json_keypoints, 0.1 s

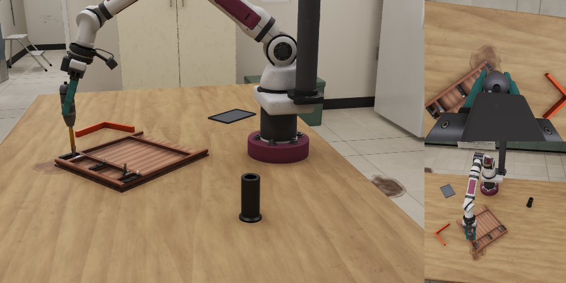R 568 -55 909, 35 0 -94, 1 -100 0, 35. Camera 360 1285 1254, -13 -94 -33, -99 14 -2
{"arm": {"points": [526.4, -55.8, 1021.2, 568.0, -27.8, 908.7, 568.4, -83.0, 908.7]}}

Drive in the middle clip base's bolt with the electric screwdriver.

{"arm": {"points": [526.5, -56.2, 1017.3, 568.1, -45.4, 904.8, 568.2, -66.0, 904.8]}}
